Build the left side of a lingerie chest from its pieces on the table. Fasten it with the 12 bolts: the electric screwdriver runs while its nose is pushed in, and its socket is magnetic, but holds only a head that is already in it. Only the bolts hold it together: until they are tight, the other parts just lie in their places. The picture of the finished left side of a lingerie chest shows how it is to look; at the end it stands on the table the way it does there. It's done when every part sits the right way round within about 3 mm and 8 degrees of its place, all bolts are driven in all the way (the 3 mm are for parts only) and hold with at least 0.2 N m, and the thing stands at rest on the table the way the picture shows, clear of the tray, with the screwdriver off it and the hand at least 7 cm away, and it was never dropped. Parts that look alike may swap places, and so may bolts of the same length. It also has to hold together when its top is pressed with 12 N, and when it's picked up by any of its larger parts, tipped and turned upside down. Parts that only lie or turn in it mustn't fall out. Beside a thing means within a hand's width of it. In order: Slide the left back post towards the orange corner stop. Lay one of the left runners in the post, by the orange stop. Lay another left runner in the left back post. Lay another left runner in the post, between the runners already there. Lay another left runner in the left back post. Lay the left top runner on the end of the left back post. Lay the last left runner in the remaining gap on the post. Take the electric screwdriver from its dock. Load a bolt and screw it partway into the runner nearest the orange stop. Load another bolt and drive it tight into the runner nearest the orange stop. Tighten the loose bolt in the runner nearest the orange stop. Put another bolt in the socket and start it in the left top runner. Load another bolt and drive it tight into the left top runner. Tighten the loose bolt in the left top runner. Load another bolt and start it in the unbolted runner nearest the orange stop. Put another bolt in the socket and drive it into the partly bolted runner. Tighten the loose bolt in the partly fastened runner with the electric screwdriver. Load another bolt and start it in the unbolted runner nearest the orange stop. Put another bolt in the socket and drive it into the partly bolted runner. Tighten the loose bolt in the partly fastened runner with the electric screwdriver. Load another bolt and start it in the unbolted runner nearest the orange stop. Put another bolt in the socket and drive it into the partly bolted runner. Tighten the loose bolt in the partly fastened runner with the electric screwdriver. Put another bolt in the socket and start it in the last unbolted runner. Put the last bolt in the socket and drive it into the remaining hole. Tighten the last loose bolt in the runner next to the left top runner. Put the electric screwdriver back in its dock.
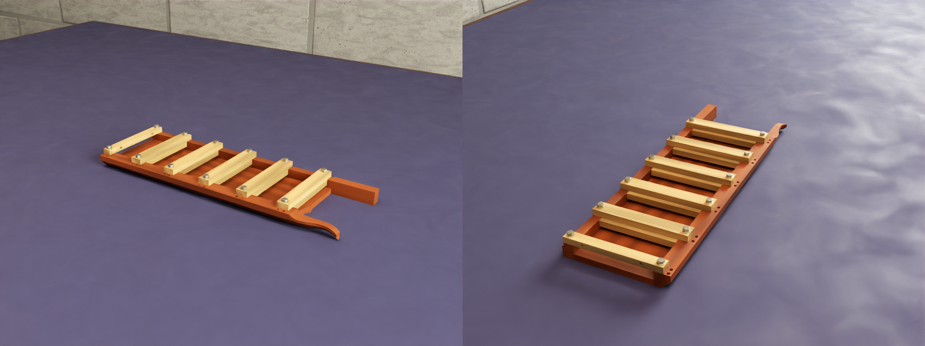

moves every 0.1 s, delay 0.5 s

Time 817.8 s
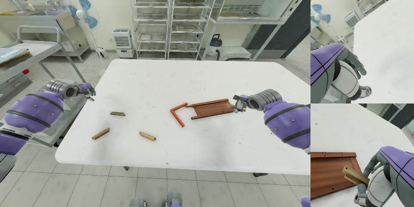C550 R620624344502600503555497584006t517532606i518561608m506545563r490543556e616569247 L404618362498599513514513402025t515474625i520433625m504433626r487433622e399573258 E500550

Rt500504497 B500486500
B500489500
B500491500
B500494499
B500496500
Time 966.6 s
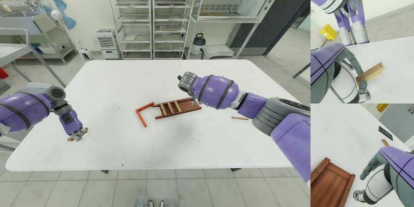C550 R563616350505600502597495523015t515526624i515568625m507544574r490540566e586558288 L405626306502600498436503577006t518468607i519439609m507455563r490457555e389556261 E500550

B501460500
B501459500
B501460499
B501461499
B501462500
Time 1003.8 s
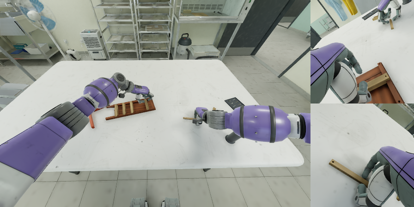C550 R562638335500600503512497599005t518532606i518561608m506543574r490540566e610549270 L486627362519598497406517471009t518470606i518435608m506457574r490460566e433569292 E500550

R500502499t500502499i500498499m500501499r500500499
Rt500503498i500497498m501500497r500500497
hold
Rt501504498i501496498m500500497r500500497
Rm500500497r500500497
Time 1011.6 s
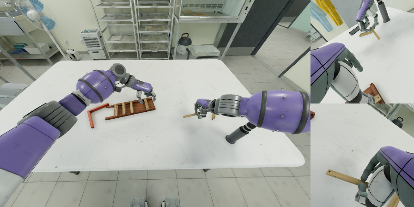C549 R559615337492599494489505599000t518535606i519555608m506545563r490542557e618533271 L494604351516598492401515496031t515487625i515424625m506457574r490460566e427561293 E500550

R477490496494484509500 L523461472500515501500t500497499i500508499
R477488496494484509500 L524464473501514502500m500500497r500500497
R476489496495484509500 L525470474501514502500t500497500m500500497r500500497e516485513
R476488497495484509500e490506513 L524482477501513502500t500500501i499494501m500500502r500500503
R476487498495484509500 L522492480502511501500t500501501m500501503
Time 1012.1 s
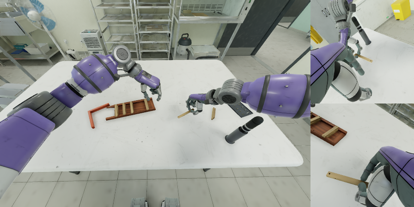C551 R544612332482596480460512591000t518535606i519555608m506545563r490542557e612532272 L500588333511599489404514523018t515478624i516432625m506457573r490460565e424558294 E500550

R477485499496485509500 L514503487501507501500
R477488497496485508500 L507511492500504501500m500500502
R479488498496487508500 L502510497500502500500m500499501
R482489497497489507500
R485489497498491505500 L500501500
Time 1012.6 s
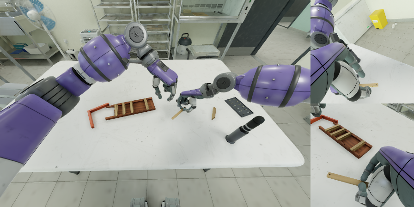C551 R531604329476591465435511575000t518535606i519555608m506545563r490542557e608533278 L512575321506599490411509545014t515475624i515433625m507457572r490460565e432551299 E500550

R487490498498493504500
R492494500
R497498500
hold
hold
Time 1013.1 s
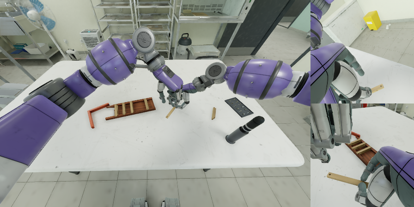C549 R524594331474585454418506558000t518535606i519555608m506545563r490542557e605534287 L517574322505599491413509549016t515475625i515431625m507457574r490460566e437550302 E500550

hold
hold
hold
hold
hold
hold
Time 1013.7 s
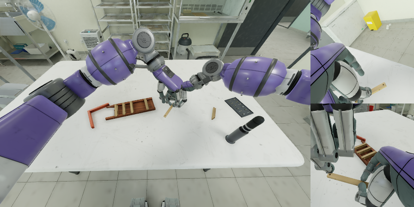C551 R519596327474584452417505555000t518535606i519555608m506545563r490542557e600538285 L514578319505599491413509549016t515475625i515431625m507457574r490460566e434553299 E500550

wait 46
L500502500502500500500
L499505499506501499500
L498510497511501497500
L497514495515501496500
L497516493517501496500
L498516492518502495500
L499514493516502496500
L499514494512501497500
L500514497509501497500
L500515501
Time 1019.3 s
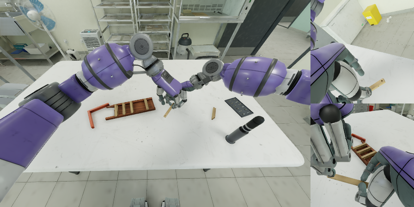C551 R519596327474584452417505555000t518535606i519555608m506545563r490542557e600538285 L513583318508599508414503551016t515475625i515431625m507457574r490460566e427557296 E500550

L501512503501500500500
L501506503
hold
L500500500
hold
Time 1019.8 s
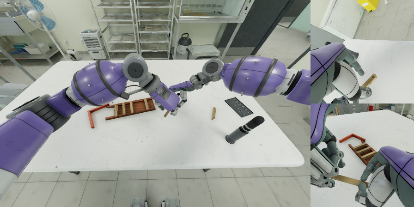C551 R519596327474584452417505556000t518535606i519555608m506545563r490542557e600538285 L513590316515594530415496553016t515475625i515431625m507457574r490460566e421563291 E500550

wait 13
L501501499t500498500i500501500
Lt500494500i500505500
hold
Lt500495500i500505500
Lt500495500i501505500
Lt500495500i501505500
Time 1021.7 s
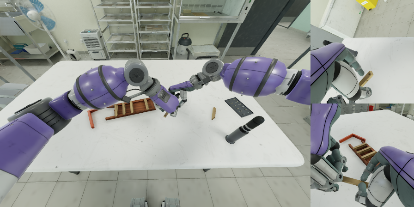C551 R519596327474584452417505555000t518535606i519555608m506545563r490542557e600538285 L513592317515594530415496553016t515475625i515431625m507457574r490460566e422563291 E500550

Lt500495500i501505500
Lt500495500i500505500
Lt500495500i500505500
Lt500499500i501506500
Lt500496498i501504498
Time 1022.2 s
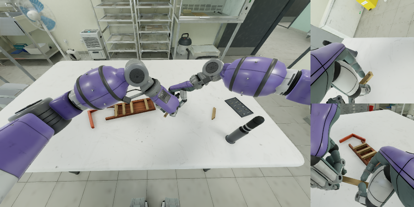C551 R519596327474584452417505555000t518535606i519555608m506545563r490542557e600538285 L513593317515594530415496553005t515468625i515437626m507457574r490460566e422563291 E500550

Lt500491497i501508497m500500497r500500497
hold
Lt501490497m500500497r500500497
Li501508497m500500497r500500497
Lm500500497r500500497
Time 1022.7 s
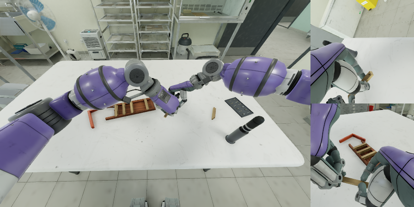C551 R519596327474584452417505555000t518535606i519555608m506545563r490542557e600538285 L513593317515594530415496553000t515465625i516442626m507457574r490460566e422563291 E500550

Lm500500497
Lm500500497r500499497
Lm500500497
Lm500500497r500499498
Lm500500497r500499498
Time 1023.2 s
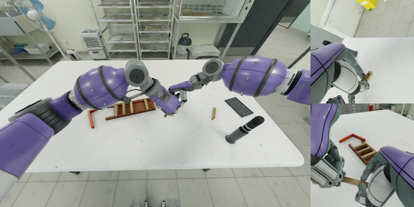C551 R519596327474584452417505555000t518535606i519555608m506545563r490542557e600538285 L513593317515594530415496553000t515463624i516443626m507456570r490460562e422563291 E500550

Lm500499498
Lr500499499
hold
hold
hold
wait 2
